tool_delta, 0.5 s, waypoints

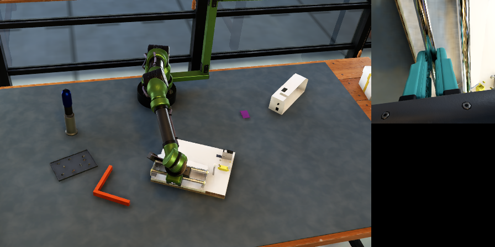R 61 1194 1018, 12 88 45, 22 -47 86, 12. Camera 1243, 5 68 73, 100 -7 0

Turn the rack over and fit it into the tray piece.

R500496506500500500488
